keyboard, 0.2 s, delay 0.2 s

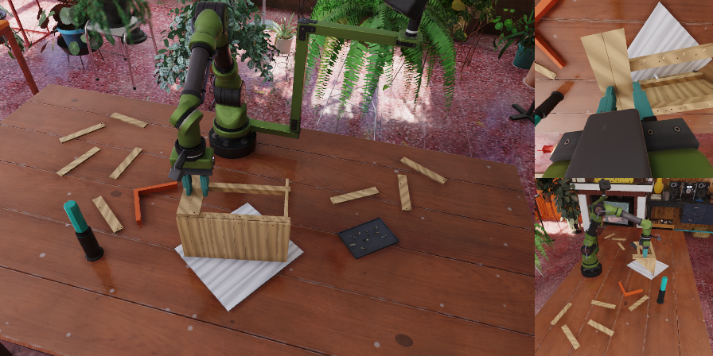R -160 700 676, 0 100 0, 100 0 -5, 31. Camera 887, 2 70 72, 100 -2 0

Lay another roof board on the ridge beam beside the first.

> r14 z13
